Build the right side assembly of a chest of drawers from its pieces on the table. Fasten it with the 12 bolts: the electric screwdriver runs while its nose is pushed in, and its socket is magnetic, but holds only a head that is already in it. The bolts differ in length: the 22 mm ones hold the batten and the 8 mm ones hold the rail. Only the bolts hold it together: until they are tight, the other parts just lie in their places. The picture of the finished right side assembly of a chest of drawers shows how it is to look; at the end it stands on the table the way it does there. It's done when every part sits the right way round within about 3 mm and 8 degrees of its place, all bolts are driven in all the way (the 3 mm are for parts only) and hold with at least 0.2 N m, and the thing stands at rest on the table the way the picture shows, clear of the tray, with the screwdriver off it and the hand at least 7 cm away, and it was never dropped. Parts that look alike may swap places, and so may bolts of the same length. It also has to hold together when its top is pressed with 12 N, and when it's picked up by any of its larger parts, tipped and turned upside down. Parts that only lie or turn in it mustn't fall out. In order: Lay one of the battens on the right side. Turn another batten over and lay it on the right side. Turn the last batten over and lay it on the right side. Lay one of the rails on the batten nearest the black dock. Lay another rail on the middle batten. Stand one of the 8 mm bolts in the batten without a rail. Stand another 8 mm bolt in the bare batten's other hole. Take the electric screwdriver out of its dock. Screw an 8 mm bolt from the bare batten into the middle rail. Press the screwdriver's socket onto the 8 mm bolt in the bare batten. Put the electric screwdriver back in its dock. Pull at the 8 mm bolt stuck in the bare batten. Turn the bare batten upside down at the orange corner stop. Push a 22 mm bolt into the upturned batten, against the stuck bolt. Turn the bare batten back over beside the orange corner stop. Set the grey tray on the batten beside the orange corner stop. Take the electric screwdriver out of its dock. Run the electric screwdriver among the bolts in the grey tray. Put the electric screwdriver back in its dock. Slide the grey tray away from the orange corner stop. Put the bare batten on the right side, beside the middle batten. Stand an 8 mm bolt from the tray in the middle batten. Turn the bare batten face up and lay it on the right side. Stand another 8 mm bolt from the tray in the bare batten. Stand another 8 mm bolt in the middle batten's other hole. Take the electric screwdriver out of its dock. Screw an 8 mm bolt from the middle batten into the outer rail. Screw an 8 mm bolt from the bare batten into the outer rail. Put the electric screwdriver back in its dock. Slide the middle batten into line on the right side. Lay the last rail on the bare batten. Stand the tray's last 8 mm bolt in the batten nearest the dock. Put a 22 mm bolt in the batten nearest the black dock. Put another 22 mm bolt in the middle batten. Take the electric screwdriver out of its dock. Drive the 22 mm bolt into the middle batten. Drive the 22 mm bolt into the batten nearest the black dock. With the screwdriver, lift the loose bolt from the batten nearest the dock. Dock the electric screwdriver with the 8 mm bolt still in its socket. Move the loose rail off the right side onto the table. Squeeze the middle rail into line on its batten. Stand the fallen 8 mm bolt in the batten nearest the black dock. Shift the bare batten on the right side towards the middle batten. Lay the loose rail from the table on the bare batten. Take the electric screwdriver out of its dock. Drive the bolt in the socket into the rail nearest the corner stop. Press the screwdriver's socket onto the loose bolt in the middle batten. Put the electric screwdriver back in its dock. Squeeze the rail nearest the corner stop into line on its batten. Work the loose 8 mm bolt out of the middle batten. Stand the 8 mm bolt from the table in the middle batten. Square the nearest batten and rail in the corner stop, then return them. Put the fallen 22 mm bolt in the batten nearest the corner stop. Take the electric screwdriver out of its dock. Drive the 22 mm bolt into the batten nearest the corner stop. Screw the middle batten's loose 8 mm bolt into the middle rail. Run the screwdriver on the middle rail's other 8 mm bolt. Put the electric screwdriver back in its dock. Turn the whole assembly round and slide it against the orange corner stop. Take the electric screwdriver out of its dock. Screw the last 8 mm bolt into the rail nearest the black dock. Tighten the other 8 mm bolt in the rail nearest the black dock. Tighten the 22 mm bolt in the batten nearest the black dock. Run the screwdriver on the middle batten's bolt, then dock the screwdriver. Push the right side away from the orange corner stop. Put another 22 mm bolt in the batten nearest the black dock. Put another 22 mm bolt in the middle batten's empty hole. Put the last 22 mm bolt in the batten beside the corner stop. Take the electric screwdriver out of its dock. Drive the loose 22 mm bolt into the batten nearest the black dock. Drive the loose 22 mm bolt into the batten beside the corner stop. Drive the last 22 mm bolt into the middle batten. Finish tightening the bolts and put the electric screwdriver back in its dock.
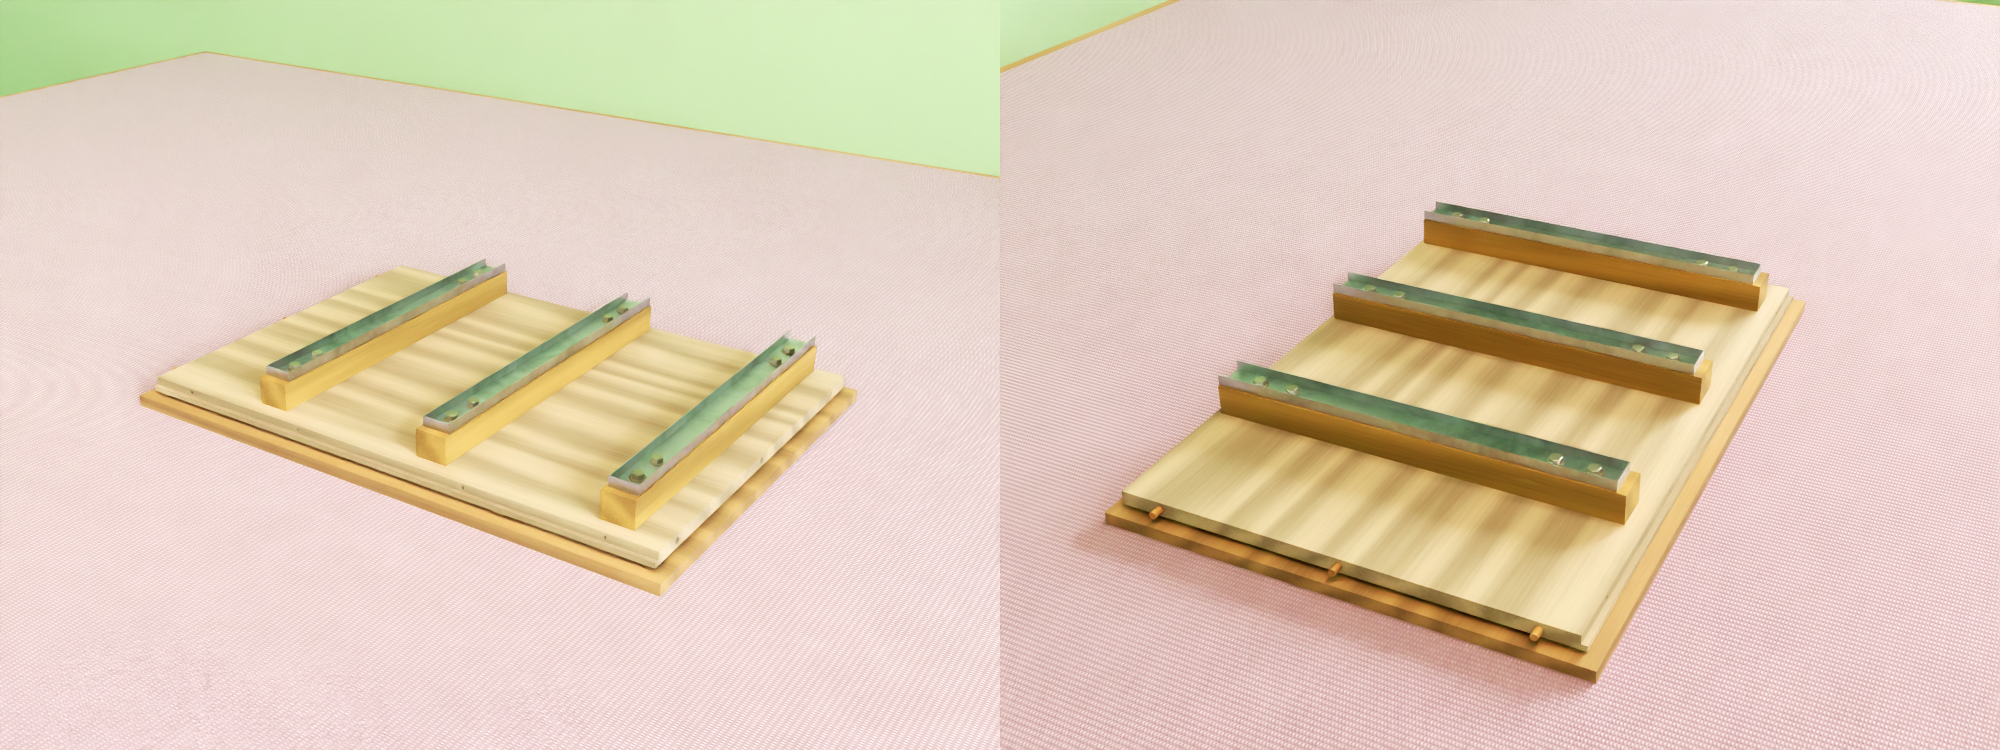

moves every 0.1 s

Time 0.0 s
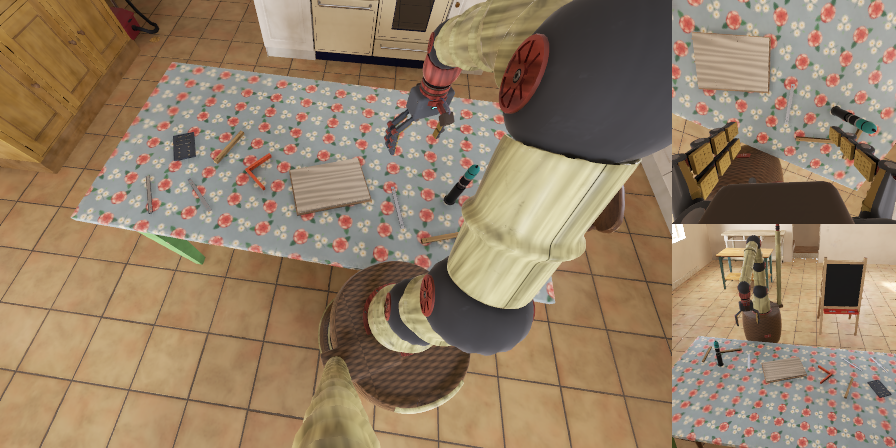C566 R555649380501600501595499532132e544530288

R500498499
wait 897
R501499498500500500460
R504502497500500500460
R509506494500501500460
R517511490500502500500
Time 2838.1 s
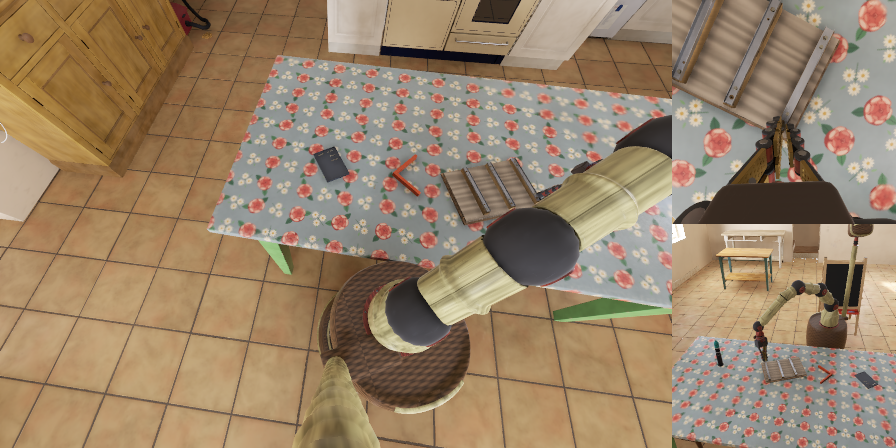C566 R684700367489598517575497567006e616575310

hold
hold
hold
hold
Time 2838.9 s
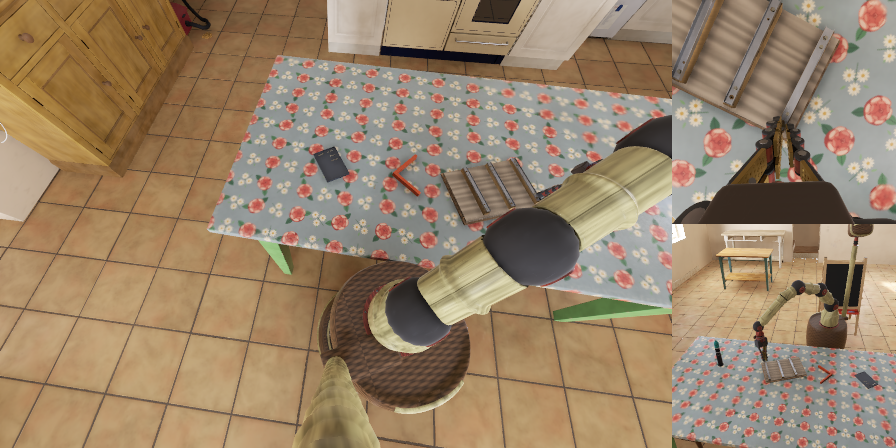C566 R684700367489598517575497567006e616575309

hold
hold
hold
hold
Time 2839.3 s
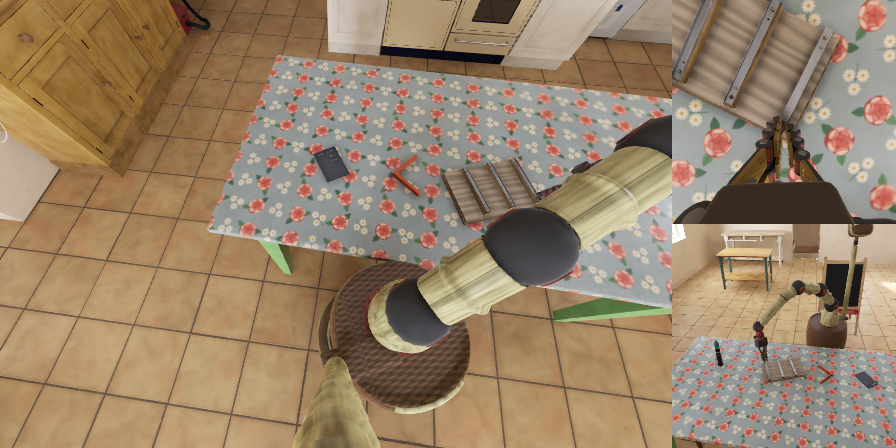C566 R684700367489598517575497567006e616575309

hold
hold
hold
hold
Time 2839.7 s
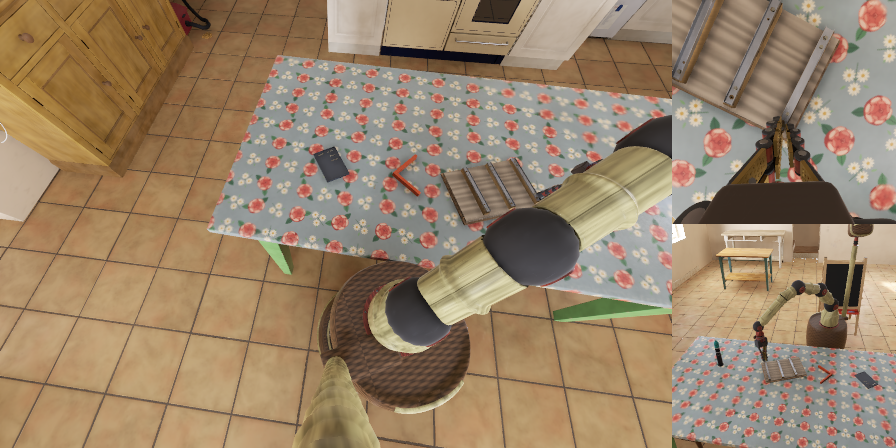C566 R684700367489598517575497567006e616575309

hold
hold
hold
hold
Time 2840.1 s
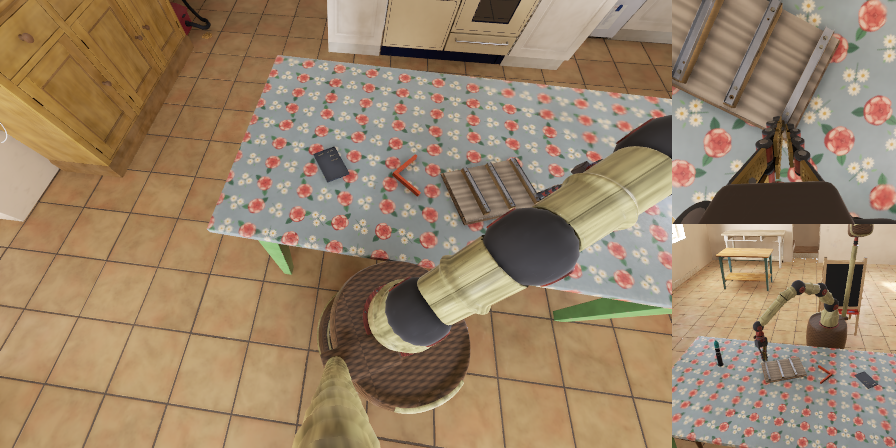C566 R684700367489598517575497567006e616575309

hold
hold
R499496499
R500495499
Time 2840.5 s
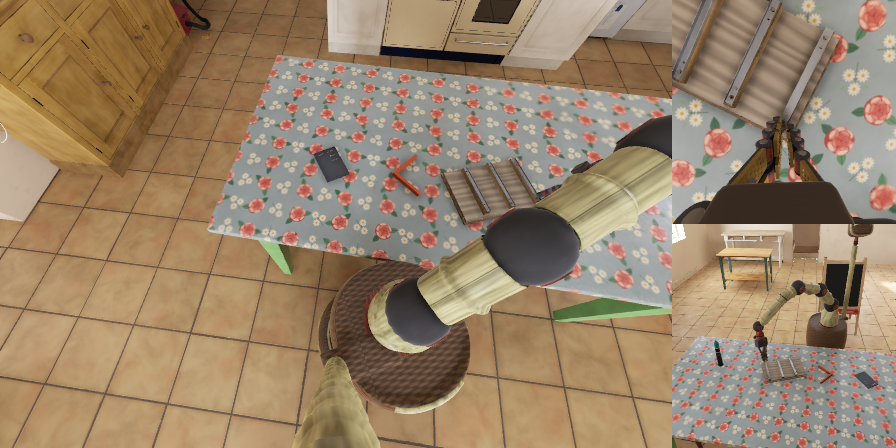C566 R684700367489598517575497567006e616575309

R500495499
R500496499
R499496499
R499496499
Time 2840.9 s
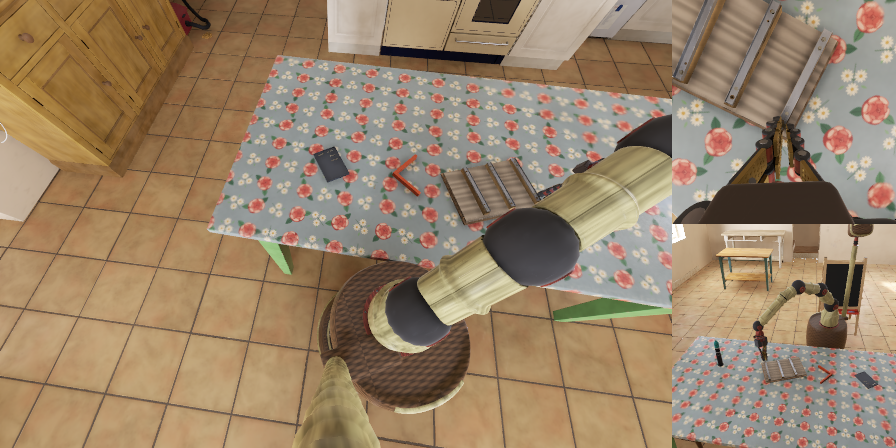C566 R684699367489598517575497567006e616574309

hold
hold
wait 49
R499498498
R499497498
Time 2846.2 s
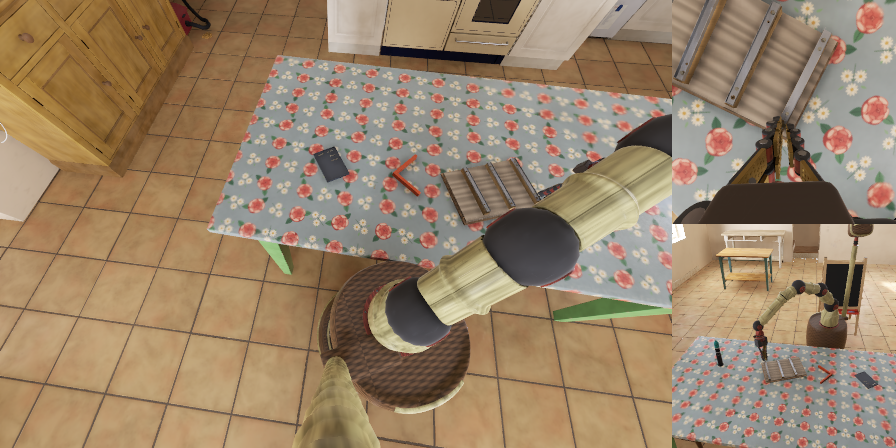C566 R684698367489598517575497567006e616574309

hold
hold
R499498499
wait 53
R499499499
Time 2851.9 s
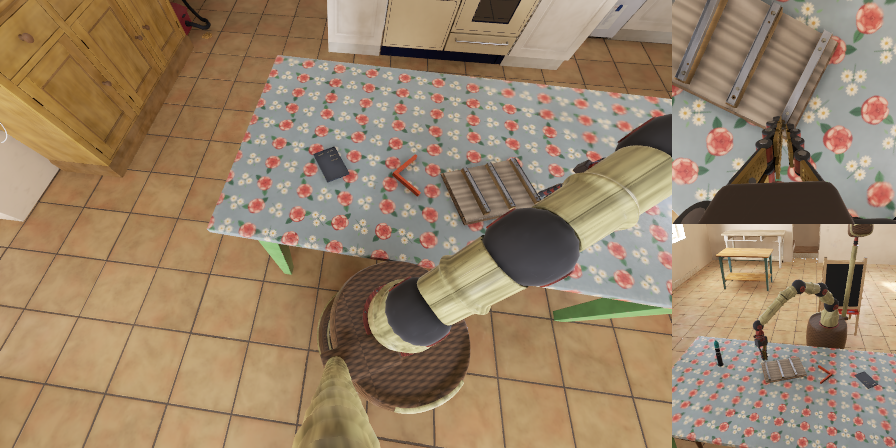C566 R684698367489598517575497567006e616574309

R499501498
R499502498
R499502499
R499501499
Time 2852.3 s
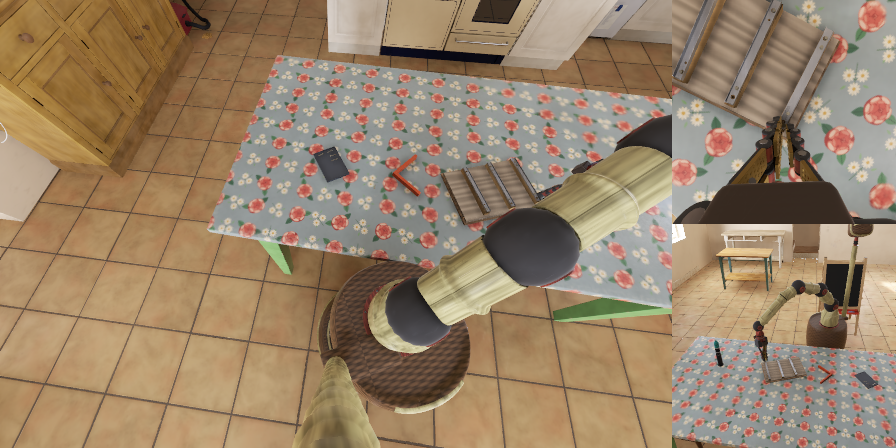C566 R684699367489598517575497567006e616574309

R500501499
R500501499
R500501498
R499498499
